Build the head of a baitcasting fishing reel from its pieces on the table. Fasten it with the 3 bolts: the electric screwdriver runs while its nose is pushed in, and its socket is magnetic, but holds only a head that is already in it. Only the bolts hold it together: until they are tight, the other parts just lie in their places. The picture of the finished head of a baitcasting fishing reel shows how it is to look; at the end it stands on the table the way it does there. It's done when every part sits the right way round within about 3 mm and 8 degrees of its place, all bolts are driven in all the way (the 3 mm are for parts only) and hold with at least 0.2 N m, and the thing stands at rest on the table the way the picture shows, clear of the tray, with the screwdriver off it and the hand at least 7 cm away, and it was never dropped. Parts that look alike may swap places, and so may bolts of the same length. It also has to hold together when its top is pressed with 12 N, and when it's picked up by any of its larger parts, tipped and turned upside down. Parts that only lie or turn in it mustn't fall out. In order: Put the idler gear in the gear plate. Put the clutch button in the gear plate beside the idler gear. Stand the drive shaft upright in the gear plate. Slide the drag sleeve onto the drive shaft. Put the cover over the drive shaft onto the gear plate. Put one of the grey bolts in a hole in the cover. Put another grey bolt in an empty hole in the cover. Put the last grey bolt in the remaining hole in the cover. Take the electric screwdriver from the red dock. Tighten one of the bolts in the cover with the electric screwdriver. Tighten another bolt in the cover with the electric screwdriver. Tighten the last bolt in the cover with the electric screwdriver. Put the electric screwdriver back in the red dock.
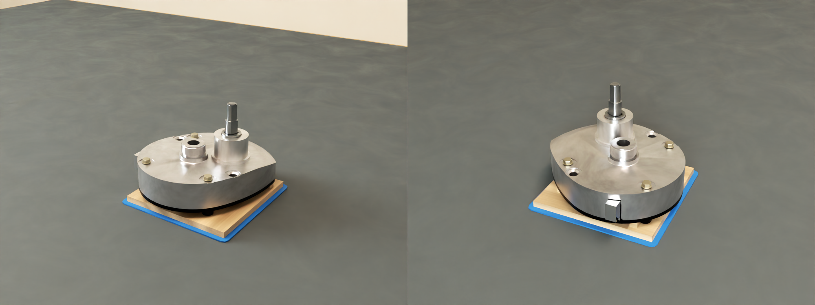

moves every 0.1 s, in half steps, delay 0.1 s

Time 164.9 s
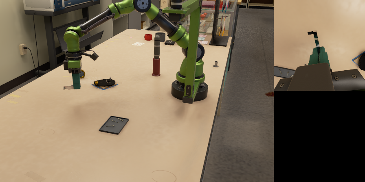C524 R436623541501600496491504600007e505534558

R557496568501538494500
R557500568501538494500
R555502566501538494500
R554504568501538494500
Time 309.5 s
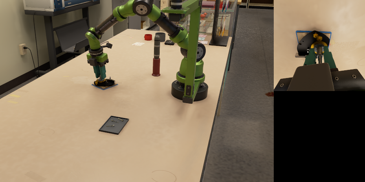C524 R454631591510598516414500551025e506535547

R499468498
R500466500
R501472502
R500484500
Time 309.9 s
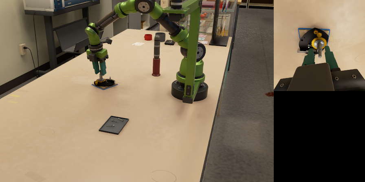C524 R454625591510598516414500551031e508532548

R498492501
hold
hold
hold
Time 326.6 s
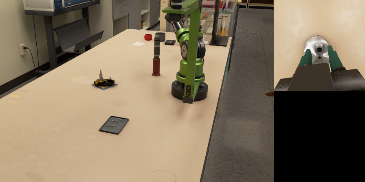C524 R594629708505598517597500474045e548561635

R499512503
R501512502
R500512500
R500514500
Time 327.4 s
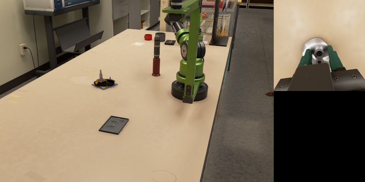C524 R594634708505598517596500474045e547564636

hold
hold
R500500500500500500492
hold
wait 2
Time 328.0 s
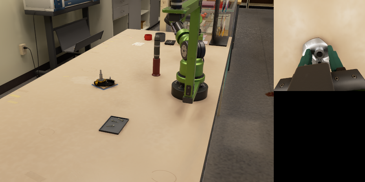C524 R594634708505598517596500474045e547564636

hold
R500500500500500500492
hold
R500500500500500500492
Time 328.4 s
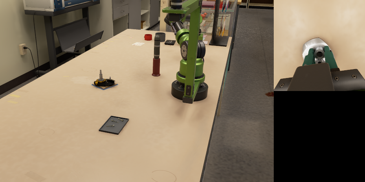C524 R594634708505598517596500474029e547564636

hold
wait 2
R500496500500500500492
R500488500
R500476500
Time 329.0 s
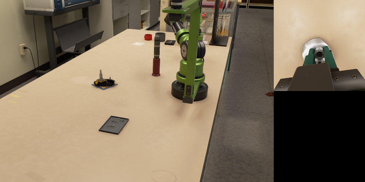C524 R594634708505598517596500474027e547564636

R500468500
R500466500
R500472500
hold
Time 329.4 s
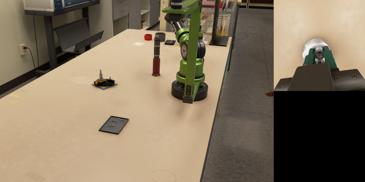C524 R594628708505598517596500474027e547561635

R501494502
hold
hold
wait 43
R496496498
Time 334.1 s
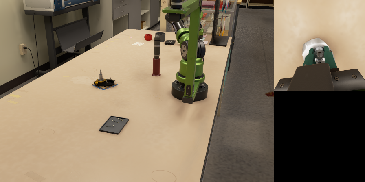C524 R594627708505598517596500474027e548561635

R490490495500496500500
R480480492500492500500
R467472486497490499500
R451464480497486499500
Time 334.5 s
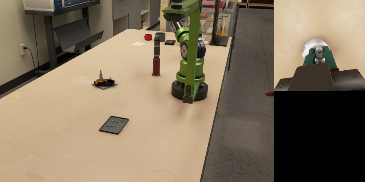C524 R591624707505598517597499478027e546559633

R436458475497482499500
R425456470497478499500e450462464
R418460463496474501500
R416464459496474501500
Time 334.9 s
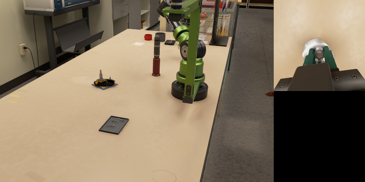C524 R576615701503599516600498492027e536551627

R415470458496474498500
R416476455496474498500
R414478453496472501500e459470445
R415480450496472501500
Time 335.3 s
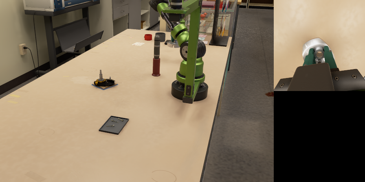C524 R557609691501599514599498513027e526542615

R417482449497472499500
R416486448497472499500
R419488445496474501500
R421490444497474502500
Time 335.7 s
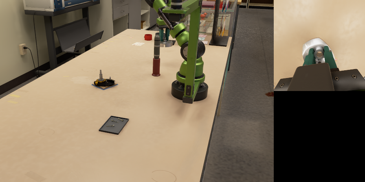C524 R539606680498599512594498534027e519535601

R421492442498472501500e482480440
R423494441497472499500
R425494439497474499500
R426496438498472501500
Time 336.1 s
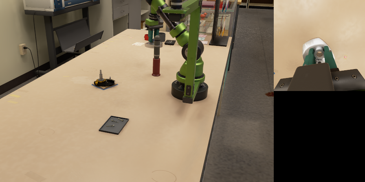C524 R523604669496599510586498550027e515530588

R426498438498472501500
R427498436497472502500e499488448
R428500434498472501500
R430502433499472503500
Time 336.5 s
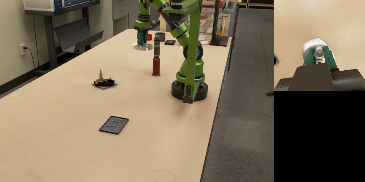C524 R505604653493599508572500570027e515526576

R431502431499472503500
R431502428498472501500
R433504427498472501500e505496456
R436506427499472503500
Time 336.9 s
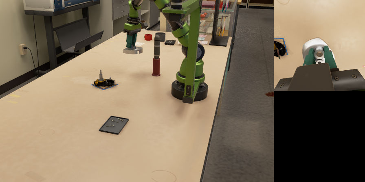C524 R489605637490599506555501583027e517523565

R438506428499472503500
R440506427501472502500
R440504427501472502500
R441504424499470503500e504502469
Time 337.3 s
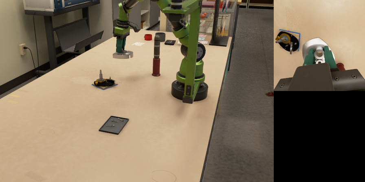C524 R476607621487599504536501593027e519522557

R442506423501470504500
R445508424502472503500
R447508427502472503500
R452512431499472503500
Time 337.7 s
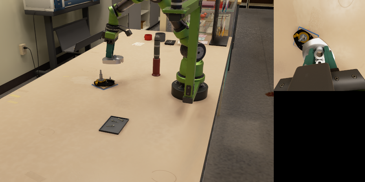C524 R463608604484599502514500599027e520523550

R460518443499478503500
R470522455501484502500e490512480
R482522469501488502500
R490520485501492502500
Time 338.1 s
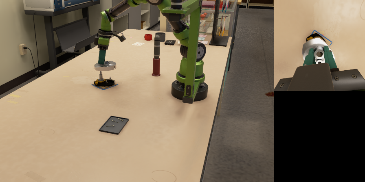C524 R455613593483598500498499600027e518524546

R497516495
R502510499
R502504499
R500500500
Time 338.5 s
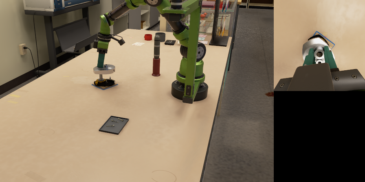C524 R454616591482598500496499600027e517525545

hold
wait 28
R500502500
R500506500
R500508500
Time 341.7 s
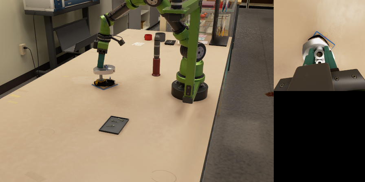C524 R454617591482598500496499600027e517526545

R500508500
R500508500
R500508500
R500508500
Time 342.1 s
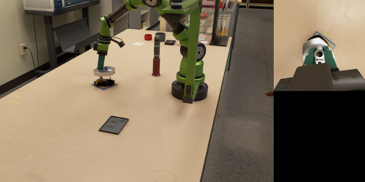C524 R454619591482598500496499600027e516526546

R500508500
R500508500
R500508500
R500508500
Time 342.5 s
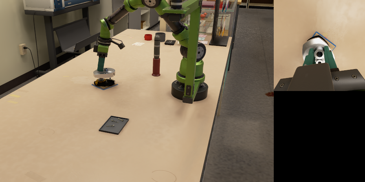C524 R454621591482598500496499600027e515527546

R500508500
R500508500
R500508500
hold
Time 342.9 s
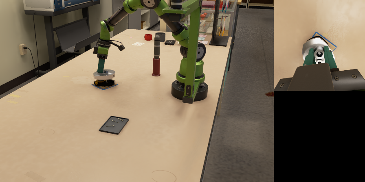C524 R454623591482598500496499600027e514528546

R500502500
hold
R501500497
R501500497
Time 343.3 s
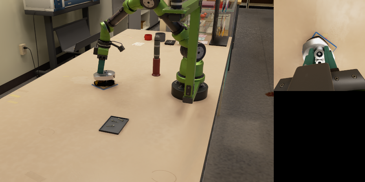C524 R454624591482598500496499600027e513528546

hold
R501500502
hold
R500500500
hold
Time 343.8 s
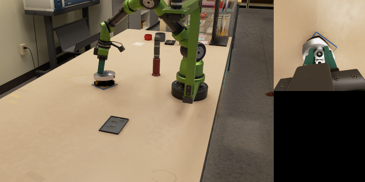C524 R454624591482598500496499600027e513528546

R498502501
R500506500
R500508500
R500508500
R500506500
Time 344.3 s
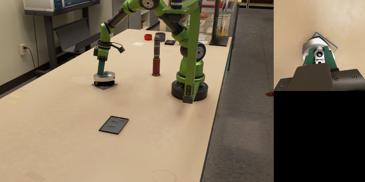C524 R454626591482598500496499600027e513529546

R500504500
R500504500
hold
R499502498
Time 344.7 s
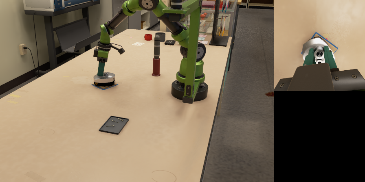C524 R454627591482598500496499600027e512529546

R499504498
R499504498
R500504500
hold
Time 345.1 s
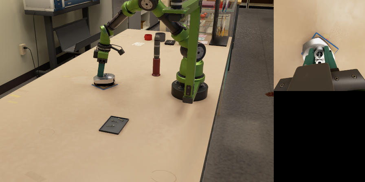C524 R453628591482598500496499600027e512530546

R500502500
hold
R500500500
R501502502
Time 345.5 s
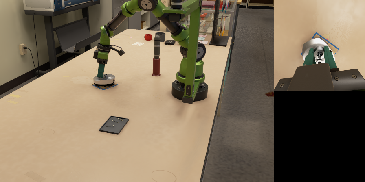C524 R453629591482598500496499600027e511530546

hold
R501502502
R500502500
R502502499
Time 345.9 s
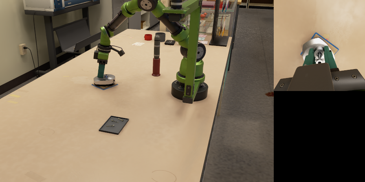C524 R454629591482598500496499600027e511530546

Re497504492
hold
R501500502
R499500503
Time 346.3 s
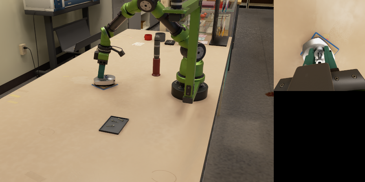C524 R454630591482598500496499600027e510531545

R498500501
R499500498
hold
R502500499
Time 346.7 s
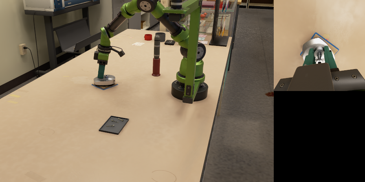C524 R454630591482598500496499600027e510531546

hold
R500500500
R500502500
R500504500
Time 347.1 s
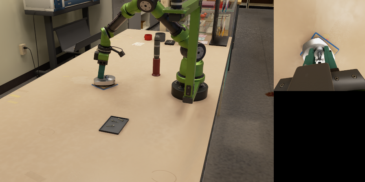C524 R454630591482598500496499600027e510531546

hold
R500502500
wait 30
R500504500502500499514
R500504500502500499509
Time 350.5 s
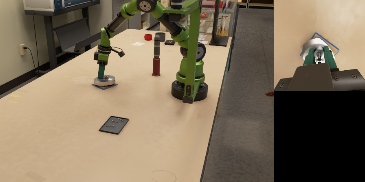C524 R454631591482598500496500600027e510531546

hold
hold
hold
hold
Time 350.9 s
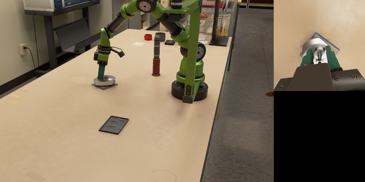C524 R454631591483598500496499600036e510532546

hold
R500494500
R500488500
R501476502
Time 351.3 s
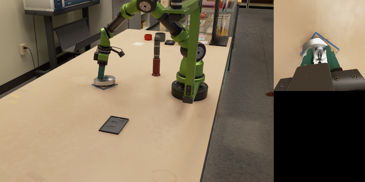C524 R454630591483598500496499600036e510531545

R503466501
R503468498
R502474499
R503486501
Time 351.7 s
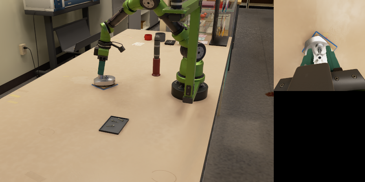C524 R454624591483598500496499600036e513528545

hold
hold
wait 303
R499498498
R500490493499502498500
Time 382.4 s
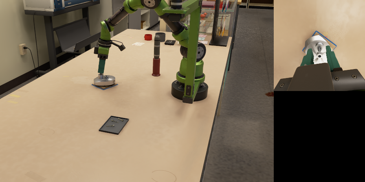C524 R455623591483598500496499600036e514528545

R503482486498502494500
R506470472498504489500
R508458457496506486500
R512450437496508483500
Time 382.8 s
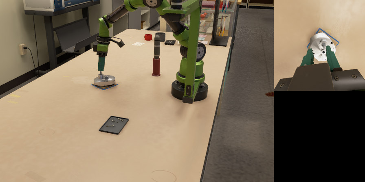C524 R455617586488599499498501600036e516527544

R513448422495510482500e535480491
R515452414495514482500e539472508
R516458408496514483500e536474515
R517466403496514486500e530480514
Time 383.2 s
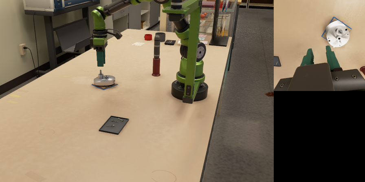C524 R458607569501600497508503600036e523522542

R517474403496514486500e522486512
R518484400496514486500e511492510
R518494400496516483500e502498506
R520504399496516483500e489504502
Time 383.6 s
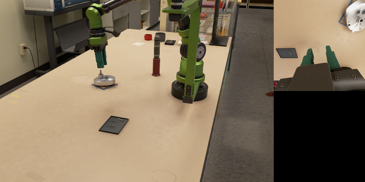C524 R462602547511599493519505598036e529519544

R520512399495514482500
R520522403494514480500e474520479
R520532406492514477500e463526484
R518540414491512472500
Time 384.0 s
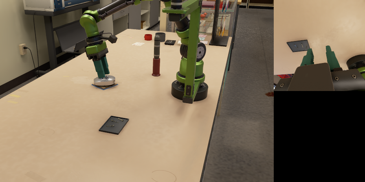C524 R466604527523597489529504596036e525521542

R519546423489510469500
R521550429487510465500
R521554436486508461500
R517556446485506459500
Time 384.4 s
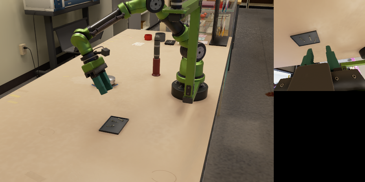C524 R471616508547586478539502592036e514531536

R515556454485506459500
R510552465487504465500
R507544474489502472500
R505530482491502479500
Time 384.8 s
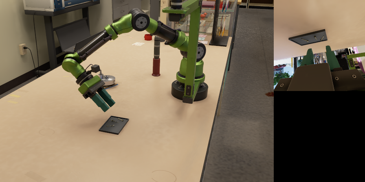C524 R474628499568566469542500591036e501548534

R505520490494502487500
R502510496
hold
hold
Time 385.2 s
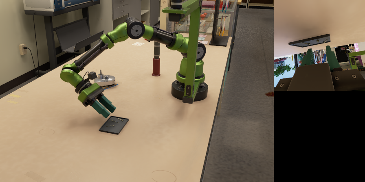C524 R475631497573559466543500590036e496556535

R500500500500500500500
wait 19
R502502499
R502504499500500500493
R502506499
R503508498500500500492
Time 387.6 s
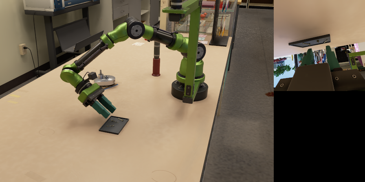C524 R475632496573559466543500590036e496556535

R506510498
R506512498500500500492
R505512497500500500492
R505512497500498500491
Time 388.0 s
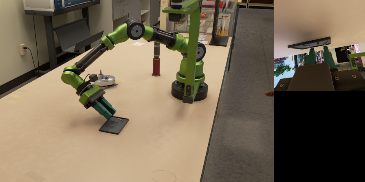C524 R476634496573559466543500590024e496557534

R506510498
R504510499
R503508498
R503506498
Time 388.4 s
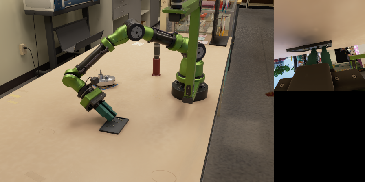C524 R477636496573559466542500591015e496558533

R502504499
hold
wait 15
R500502500500500500494
hold
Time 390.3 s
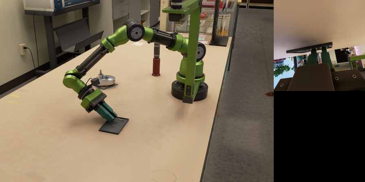C524 R477637495573559466542500591015e496558533

R500502500500500500494
R501502502500500500496
hold
R500502500500500500497
